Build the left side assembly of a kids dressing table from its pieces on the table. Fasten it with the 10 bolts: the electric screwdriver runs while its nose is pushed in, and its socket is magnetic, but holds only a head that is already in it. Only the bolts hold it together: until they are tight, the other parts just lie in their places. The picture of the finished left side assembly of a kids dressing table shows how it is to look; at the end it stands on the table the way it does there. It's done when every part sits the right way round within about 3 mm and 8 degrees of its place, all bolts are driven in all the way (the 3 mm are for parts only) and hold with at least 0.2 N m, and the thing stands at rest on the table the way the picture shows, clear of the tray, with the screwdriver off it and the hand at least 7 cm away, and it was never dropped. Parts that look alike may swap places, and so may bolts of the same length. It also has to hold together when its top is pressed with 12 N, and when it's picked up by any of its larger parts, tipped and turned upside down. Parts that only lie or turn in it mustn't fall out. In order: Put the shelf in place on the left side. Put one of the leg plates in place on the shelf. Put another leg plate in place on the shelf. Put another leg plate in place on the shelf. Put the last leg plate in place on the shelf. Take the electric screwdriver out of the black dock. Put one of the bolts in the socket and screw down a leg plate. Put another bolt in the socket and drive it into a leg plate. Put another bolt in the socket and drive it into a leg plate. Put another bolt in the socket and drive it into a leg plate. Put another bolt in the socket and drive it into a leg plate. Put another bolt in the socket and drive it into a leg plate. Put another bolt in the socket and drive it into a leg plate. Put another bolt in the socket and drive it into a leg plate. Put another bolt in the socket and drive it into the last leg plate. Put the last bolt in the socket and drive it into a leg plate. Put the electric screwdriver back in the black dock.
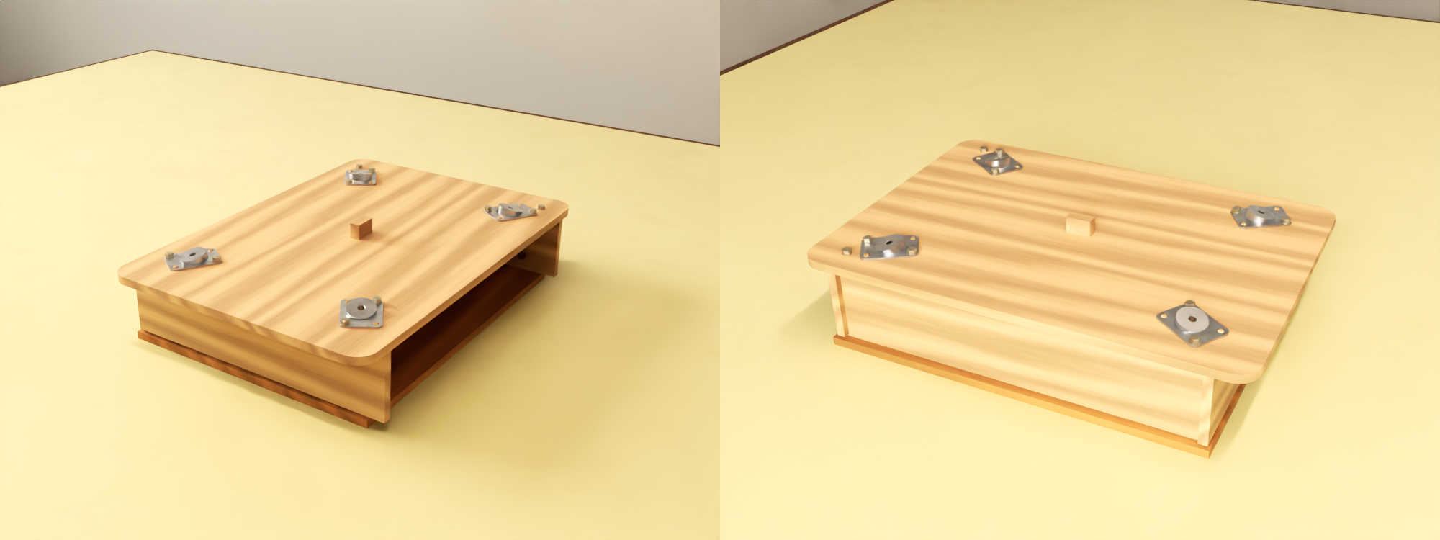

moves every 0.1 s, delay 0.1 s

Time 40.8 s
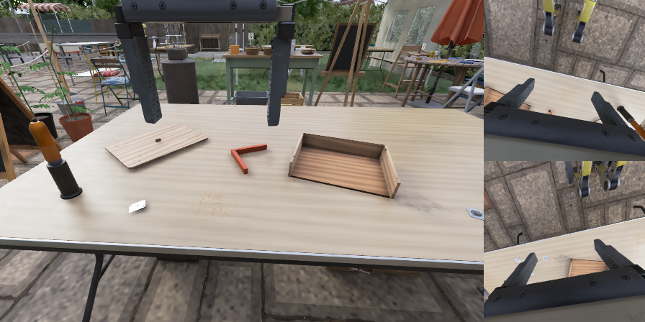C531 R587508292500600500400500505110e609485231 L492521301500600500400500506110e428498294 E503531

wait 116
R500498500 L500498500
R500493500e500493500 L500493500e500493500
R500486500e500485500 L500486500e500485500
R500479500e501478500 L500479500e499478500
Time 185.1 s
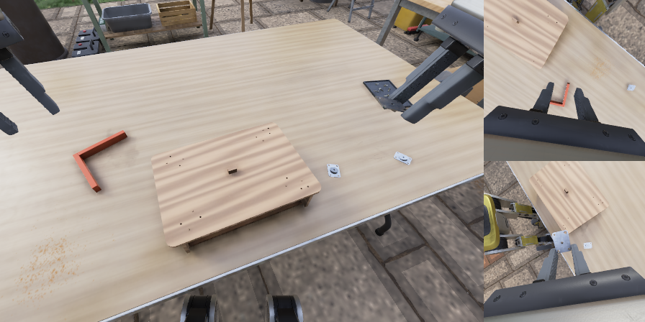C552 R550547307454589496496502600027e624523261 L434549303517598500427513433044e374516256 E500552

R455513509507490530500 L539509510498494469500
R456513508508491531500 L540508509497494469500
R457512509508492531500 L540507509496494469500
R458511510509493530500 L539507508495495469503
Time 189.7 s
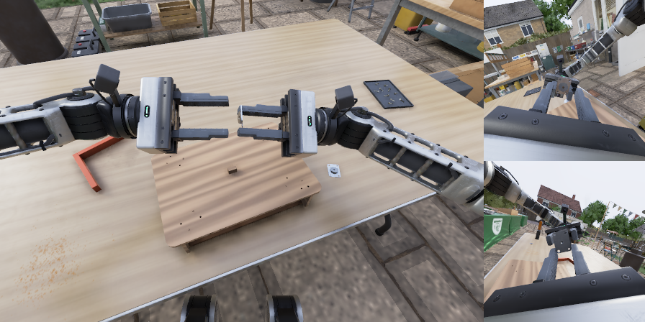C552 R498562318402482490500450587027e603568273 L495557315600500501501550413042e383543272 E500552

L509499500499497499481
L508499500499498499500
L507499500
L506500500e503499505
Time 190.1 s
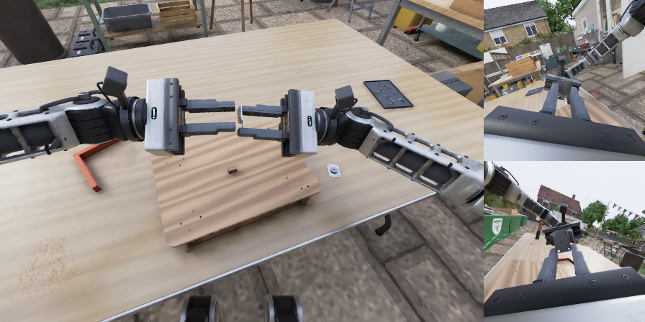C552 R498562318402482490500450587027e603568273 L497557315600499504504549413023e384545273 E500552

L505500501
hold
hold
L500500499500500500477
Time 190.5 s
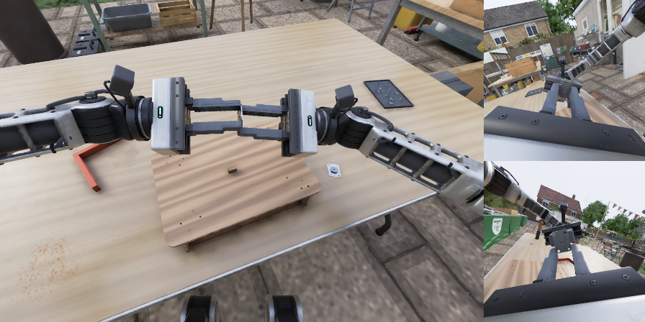C552 R498562318402482490500450587027e603568273 L500557315600498504504549413023e385544274 E500552

hold
L500500500
hold
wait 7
R500500500501500500515
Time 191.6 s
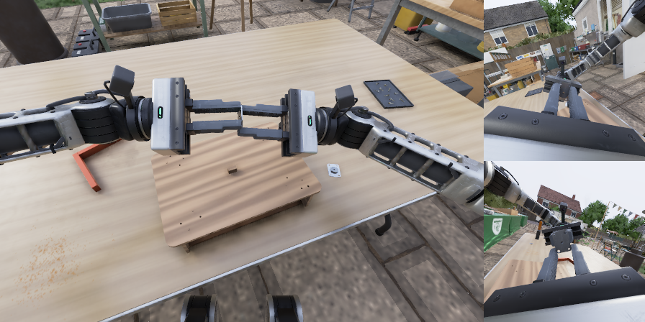C552 R498562318402482490500450587027e603568273 L500557315600498504504549413018e385544274 E500552

hold
R500500500500500500500
hold
R501500500
R507501501
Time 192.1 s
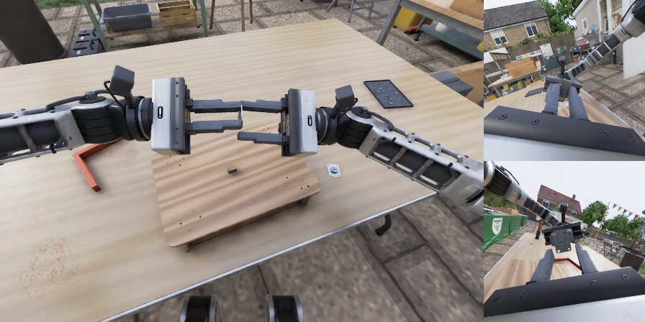C552 R498561318402482490500450586042e603568273 L500557315600498504504549413018e385544274 E500552

R514503502
R519504502
R520503502
R517503502
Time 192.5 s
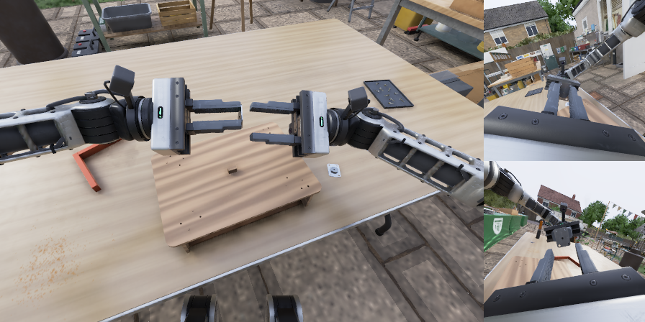C552 R505563319402482490500450586042e606567271 L500557315600498504504549413018e385544274 E500552

R512503502
R506501501
R502500500
hold
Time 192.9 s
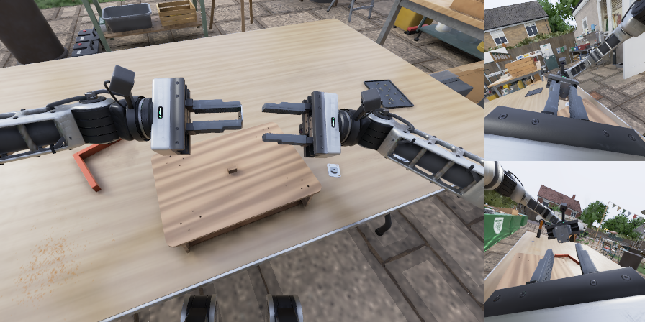C552 R509564319402482490500450586042e608566269 L500557315600498504504549413018e385544274 E500552

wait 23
R500499500 L499500500
R500492500 L492501499501500501500
R501482500 L484502498503500503500
R507479498498500493500 L484506494510502509500
R516483495496500484503 L490511490517504516500
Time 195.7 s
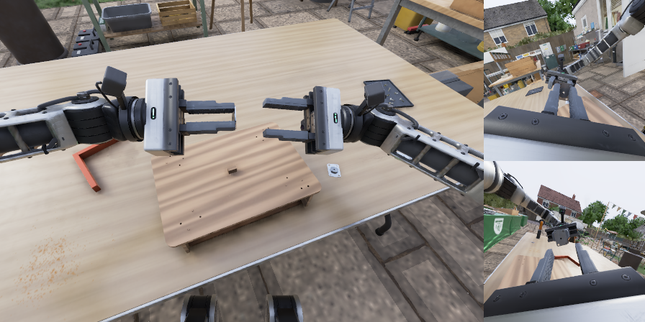C552 R509560319402482490500450586042e609565269 L496557314600500504503551414018e383543272 E500552

R525490492495500478500e527454491 L494513487520504520500
R530497491493501474496 L494514487521505521500
R532500490493502471500 L493514487520506522500
R533500490493502471500 L493514488520508522500
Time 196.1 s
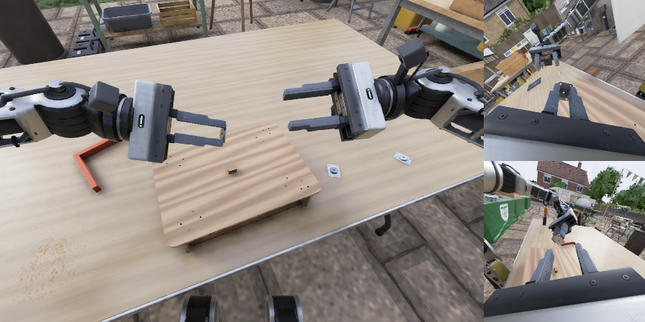C552 R519555316401512491486459590041e619548266 L492563309596527502482571432018e380533270 E500552

R533500490493503471500 L493513487519510521500e505465505
R534500490493504471500 L493513487518512521500
R535500490494505471500 L492513487518513522500
R536500491495507471503 L492514487517514522500
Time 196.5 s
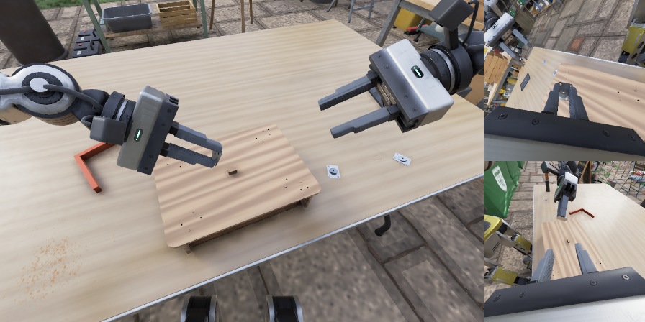C552 R534556312415553492476477594041e624535260 L489570304583556501450576459018e382519272 E500552

R536498491496507471500 L492512487515516521500
R537497491496508472496 L491512487514517521500e515481510
R537497491497508472500 L490512487513518521500
R537496491498509471500 L491511487511519521500
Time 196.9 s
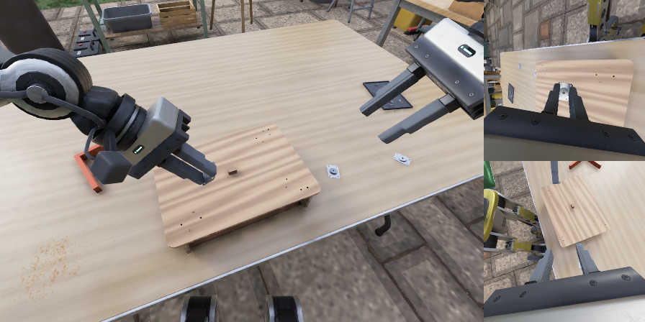C552 R550555308445583496481493598040e625528257 L485575298561579500421561492018e388507276 E500552

R537495491499509472500 L491511487509520521500
R536495491500509473500 L490511487508521520500
R529496493500507477500 L490510486506521520500e532479515
R520496494500505484500 L490510486504521520500
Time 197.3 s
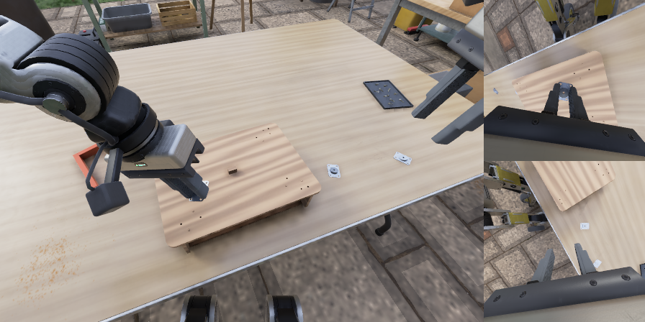C552 R568552304488599500496499600040e625524259 L480580291529596499409528530018e402495284 E500552

R511498497499503491500 L491511488503521519500
L492513490503519517500
L495515494502511511500
L498515497501504504500
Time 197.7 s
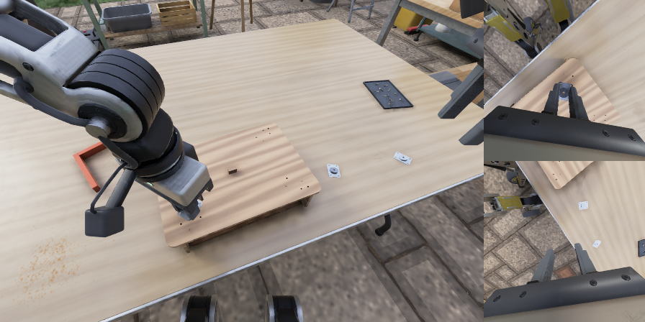C552 R572551303500600500500500600040e624523260 L477585287504600499417504555018e413492289 E500552

L499510499
L500503500500500500500
Le503497499
hold
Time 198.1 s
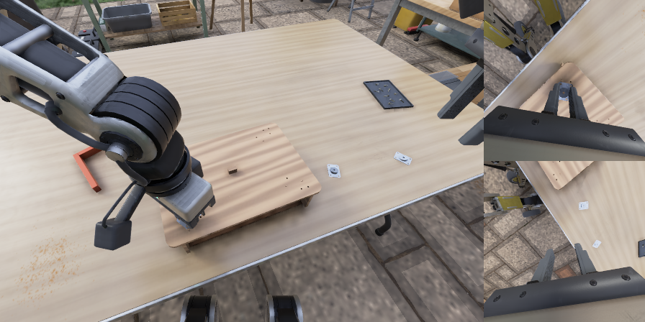C552 R572551303500600500500500600040e624523260 L476589286500600500419500558018e417493292 E500552

L500500500
hold
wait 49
L500503500
L499507500
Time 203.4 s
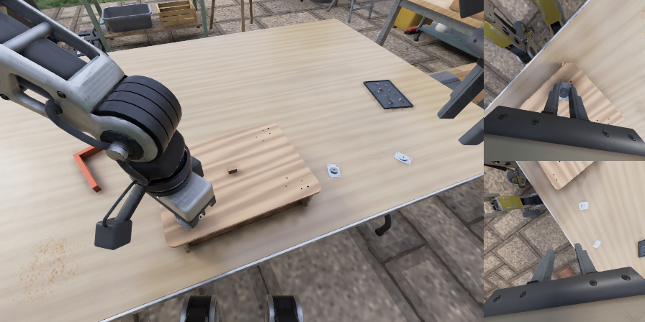C552 R572551303499600499500501600040e624523260 L476589286500600500418500558018e418492291 E500552

L499509501
L499508500500501501500
L500506500
L500504500500500500500
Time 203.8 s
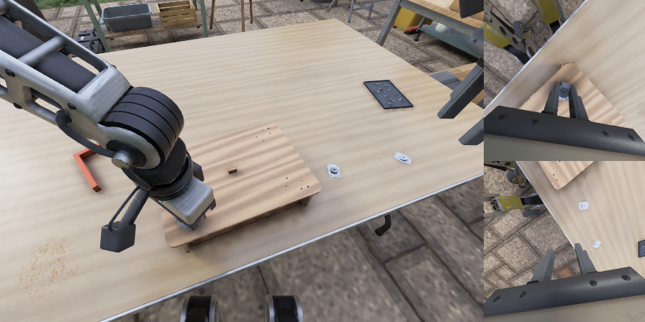C552 R572551303499600499500501600040e624523260 L476592286500600500419500558018e419494293 E500552

L500503501
hold
L499500500
hold
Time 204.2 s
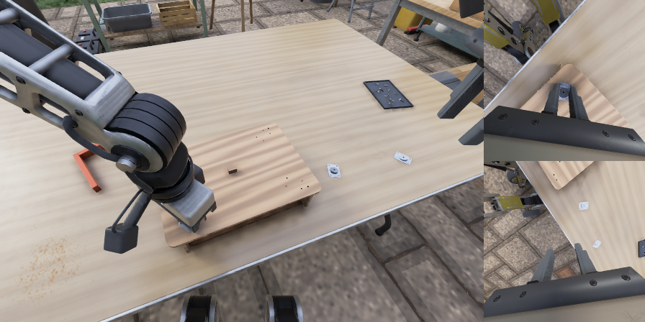C552 R572551303499600500500500600040e624523260 L476593287500600500419500558018e419495294 E500552

L499500499
L500500498
L501500498
L502500499
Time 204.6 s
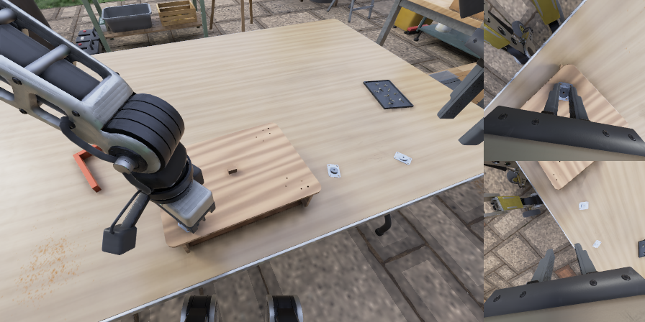C552 R572551303499600499500501600040e624523260 L475593286500600500419500558018e419495293 E500552

L502501500
L501501502
hold
L499501501
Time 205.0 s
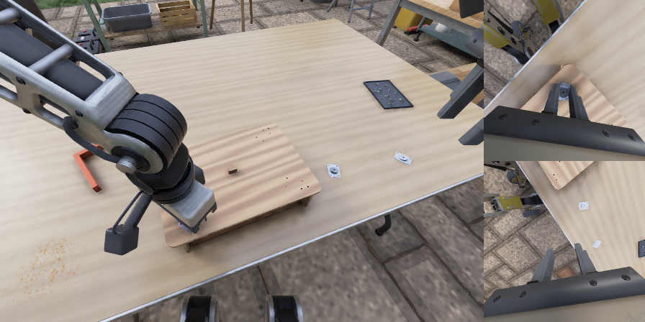C552 R572551303499600500500500600040e624523260 L476593286499600500419500558018e420495294 E500552

hold
L500501500
L501501499
hold
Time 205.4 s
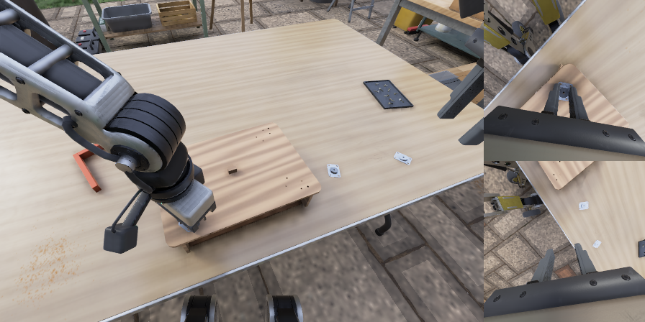C552 R572551303499600500500500600040e624523260 L476594286500600500419500558018e419495294 E500552

hold
L500501500
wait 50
L500501500500500500518
hold
